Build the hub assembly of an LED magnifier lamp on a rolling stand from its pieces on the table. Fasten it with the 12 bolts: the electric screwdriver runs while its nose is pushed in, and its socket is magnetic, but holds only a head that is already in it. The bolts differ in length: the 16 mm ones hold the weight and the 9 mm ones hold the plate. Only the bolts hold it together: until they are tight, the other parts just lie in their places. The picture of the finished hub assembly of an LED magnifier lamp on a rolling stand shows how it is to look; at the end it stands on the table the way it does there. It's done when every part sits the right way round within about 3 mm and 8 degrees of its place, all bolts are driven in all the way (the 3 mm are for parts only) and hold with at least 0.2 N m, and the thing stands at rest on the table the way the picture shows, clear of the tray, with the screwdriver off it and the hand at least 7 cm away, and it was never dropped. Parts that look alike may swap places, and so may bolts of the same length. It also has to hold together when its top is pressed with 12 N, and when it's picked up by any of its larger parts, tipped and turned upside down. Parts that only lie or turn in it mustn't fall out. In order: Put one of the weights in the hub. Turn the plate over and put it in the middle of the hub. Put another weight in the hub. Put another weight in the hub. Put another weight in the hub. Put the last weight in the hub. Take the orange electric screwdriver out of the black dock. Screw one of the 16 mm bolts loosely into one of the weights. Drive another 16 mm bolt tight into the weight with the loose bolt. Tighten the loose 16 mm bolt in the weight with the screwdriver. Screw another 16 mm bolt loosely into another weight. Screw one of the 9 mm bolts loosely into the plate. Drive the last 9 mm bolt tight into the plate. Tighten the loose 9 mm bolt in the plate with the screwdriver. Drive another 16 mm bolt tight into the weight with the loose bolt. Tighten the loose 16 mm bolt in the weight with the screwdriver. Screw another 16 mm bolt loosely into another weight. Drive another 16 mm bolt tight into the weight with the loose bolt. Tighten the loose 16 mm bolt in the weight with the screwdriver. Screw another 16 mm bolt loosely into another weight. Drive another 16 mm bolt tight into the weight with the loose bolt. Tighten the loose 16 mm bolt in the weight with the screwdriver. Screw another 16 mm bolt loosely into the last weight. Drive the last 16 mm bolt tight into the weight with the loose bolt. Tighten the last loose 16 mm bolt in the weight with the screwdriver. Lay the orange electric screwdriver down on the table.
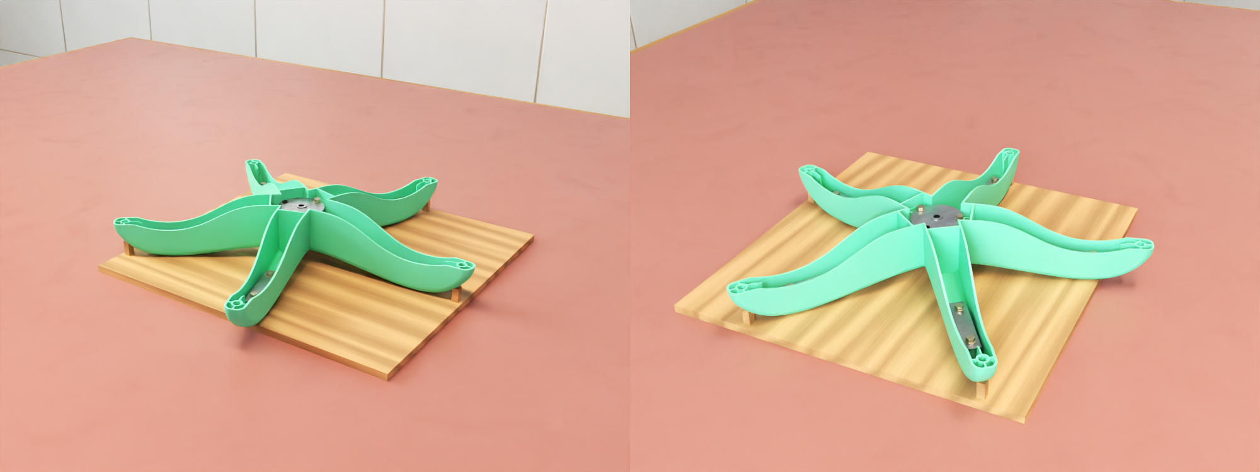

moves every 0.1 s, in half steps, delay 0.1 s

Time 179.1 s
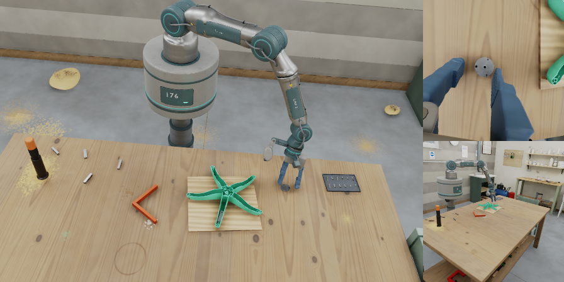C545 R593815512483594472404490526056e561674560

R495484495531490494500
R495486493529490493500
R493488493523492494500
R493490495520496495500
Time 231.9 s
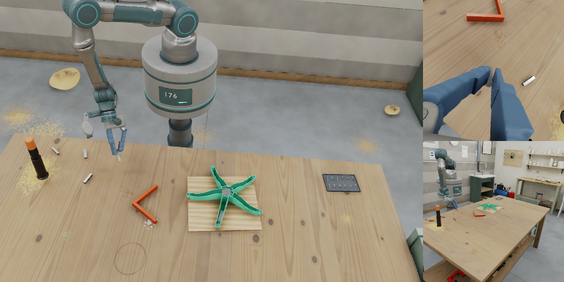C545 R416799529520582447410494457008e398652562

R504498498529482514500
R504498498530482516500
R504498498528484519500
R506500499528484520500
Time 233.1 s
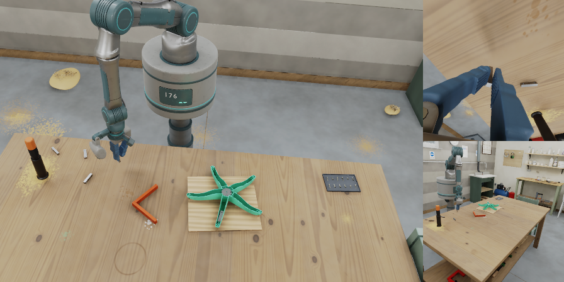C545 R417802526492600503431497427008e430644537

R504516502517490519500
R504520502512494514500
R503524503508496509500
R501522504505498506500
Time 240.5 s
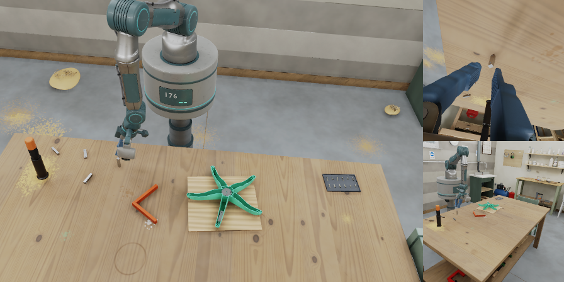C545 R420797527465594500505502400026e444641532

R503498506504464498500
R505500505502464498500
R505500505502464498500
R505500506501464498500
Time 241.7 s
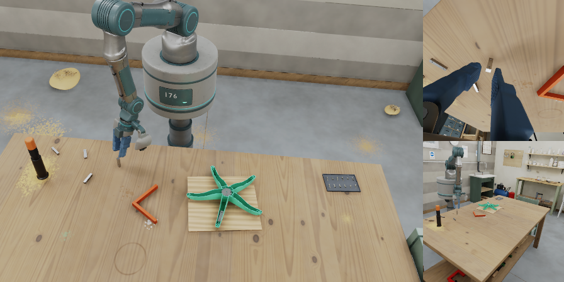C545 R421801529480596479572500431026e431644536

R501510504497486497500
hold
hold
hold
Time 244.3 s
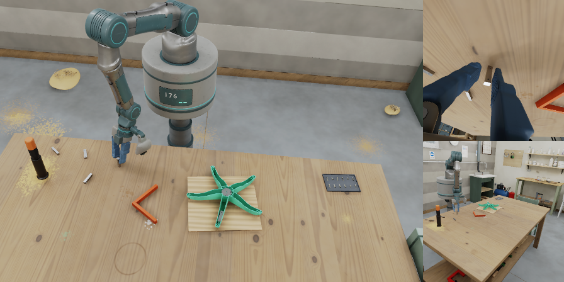C545 R420811529483596476578498437026e425655535

R501498502500500500489
hold
hold
hold
R504498502500500500496
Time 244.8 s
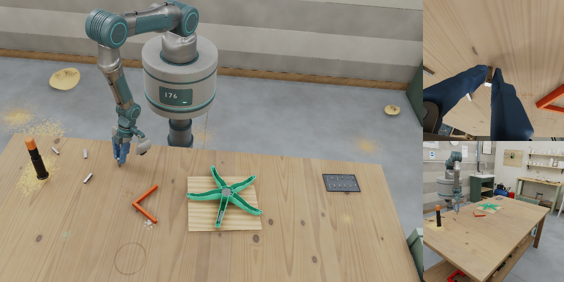C545 R420811529483596476578498437014e425655535

hold
hold
R501496502500500500494
R501496502500500500494
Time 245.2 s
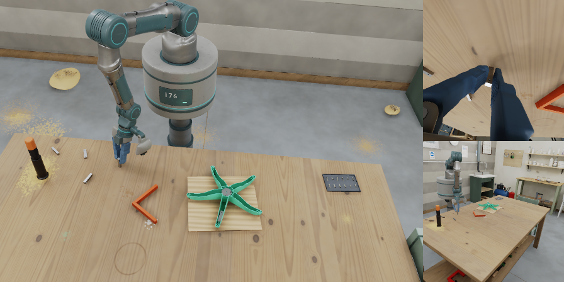C545 R420811529483596476578498437011e425655535

R501496502500500500494
R501496502
R501492502
R501486502
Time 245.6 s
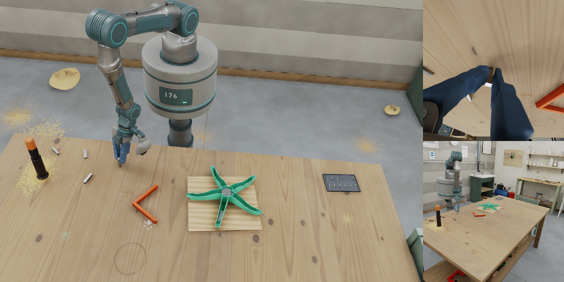C545 R420811529484596476578498437011e425655535

R501484502
R501480502
R501478502
R503482503
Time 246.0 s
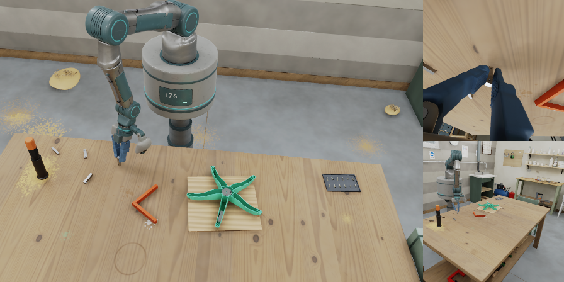C545 R420809529484596476578498437011e425652536

hold
R501496502
hold
hold
hold
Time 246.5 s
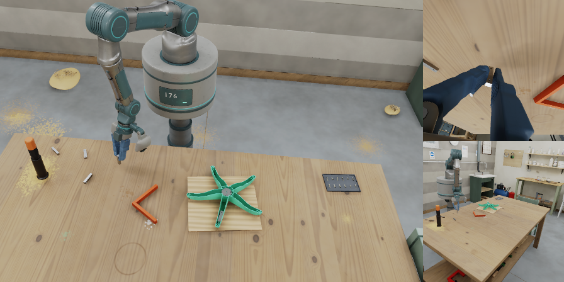C545 R420806529484596476578498437011e426650537

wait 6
R504488499
R512478496
R524474491504500499500
R537480488507502497500
R555484479511504494500
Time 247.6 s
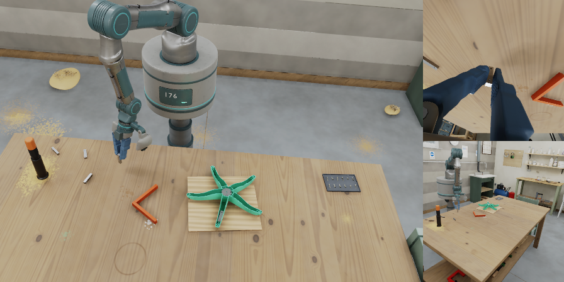C545 R422803528484596477578498437011e429647536

R572486472512504493500
R587486464514508491500
R594486459514510488500
R596486458512514484500
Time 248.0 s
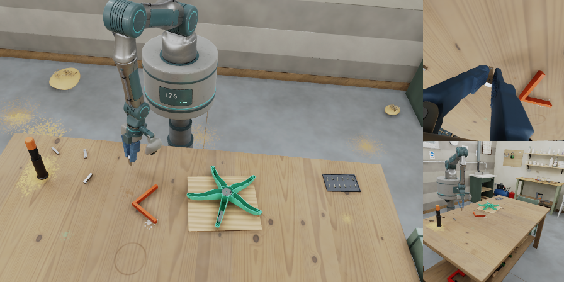C545 R436801522487598486575500434011e444642531

R595484459511516482500
R588486462512518480500
R584488462510520479500
R584486460509522475500
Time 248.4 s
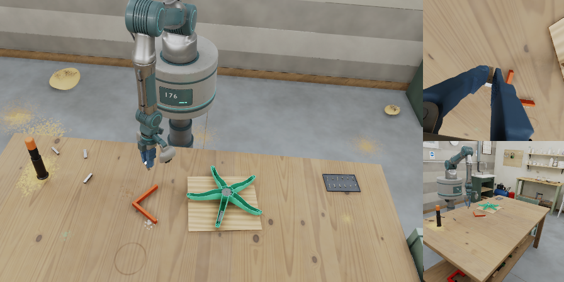C545 R455799514497600496567499426011e459640528

R587484458509524474500
R585484459509524472500
R579486461508524471500
R577486459507526471500
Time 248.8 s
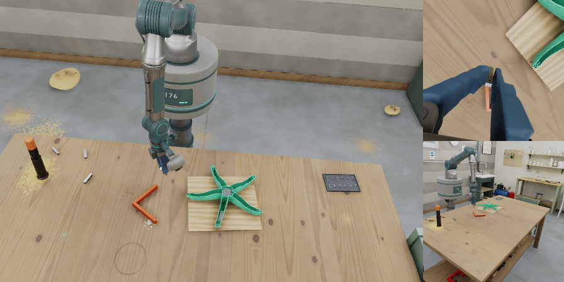C545 R471796507512599502555495416011e466640527

R574488463509526470500
R574488465508524468500
R572488466509522469500
R569488467507522470500
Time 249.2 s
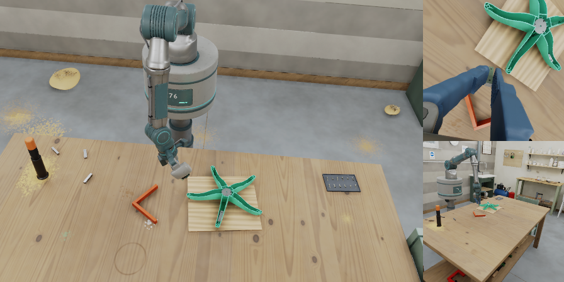C545 R489794498534594504535492407011e469643525

R564490470507522471500
R557494472506518470500
R548498473506516475500
R539504480504512478500
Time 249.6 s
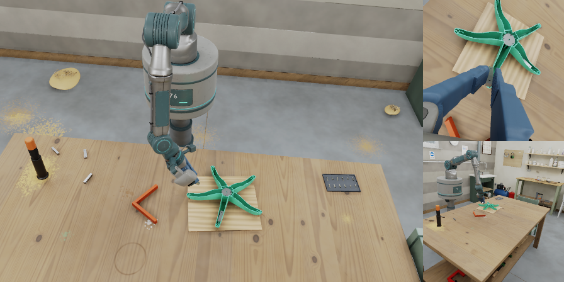C545 R503792491553585504520492402011e471648523

R530510487504510485500
R518520494502506490500
R507526497501504494500
R500522502
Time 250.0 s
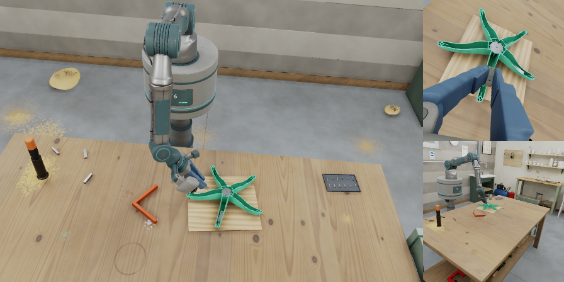C545 R510795487562578502512493401011e472655520

R498510502
hold
hold
hold
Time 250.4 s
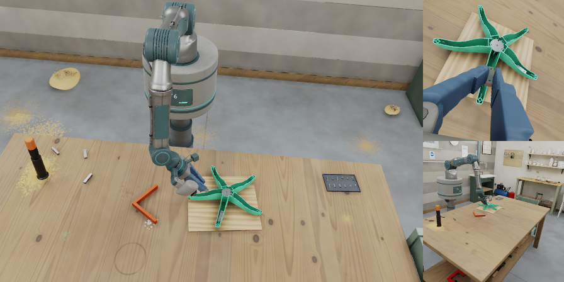C545 R510798487563577502511493401011e471658519

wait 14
R500500502
R500508502502502500500
R500514500504506499500
R500516500504506499500
R500516502502504498500
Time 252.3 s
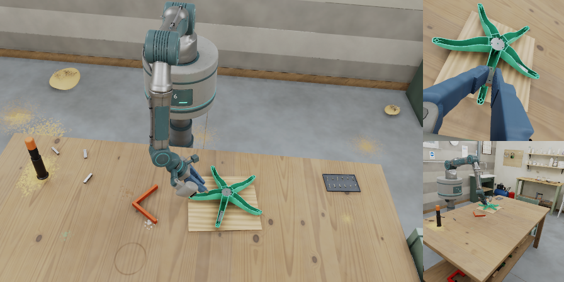C545 R510800487563577502510495401011e471660519

R499518504
R499518504
R500516502
R500514502
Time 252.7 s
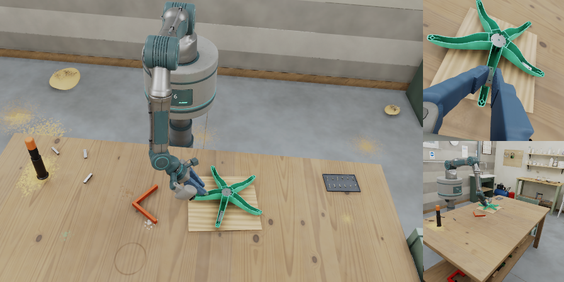C545 R510804487564577502508496400011e471664518

R500512502
R500508502
R500504502
R500502502
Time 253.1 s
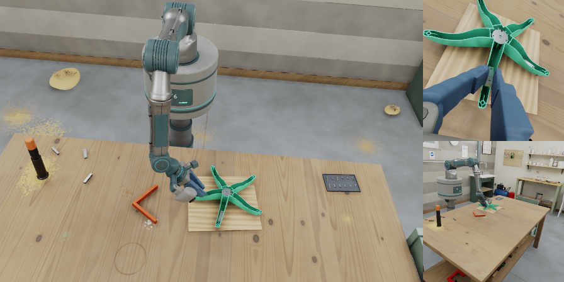C545 R510807487564577502508496400011e470667518

R500502502
R500502502500500500508
hold
R500498502500500500515
